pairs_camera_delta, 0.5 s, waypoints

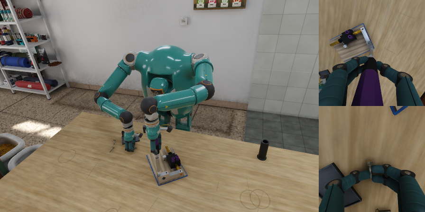R -168 267 1317, 8 86 50, -21 50 -84, 1, tips 0 -11 129, 12 7 131, -12 7 131. L -14 197 961, 11 84 53, -14 54 -83, 16, tips 0 16 145, 12 -16 146, -12 -19 146. Base. Camera 906, -9 -84 -53

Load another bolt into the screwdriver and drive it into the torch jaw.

R: position x=+0 y=+1 z=+0 grip=-1 thumb thumb_x=+0 thumb_y=+4 thumb_z=-2 index index_x=+0 index_y=-3 index_z=-3 middle middle_x=+0 middle_y=-4 middle_z=-3 | L: position x=+0 y=-1 z=-1 grip=-15 thumb thumb_x=+0 thumb_y=-29 thumb_z=-17 index index_x=+0 index_y=+26 index_z=-13 middle middle_x=+0 middle_y=+26 middle_z=-12
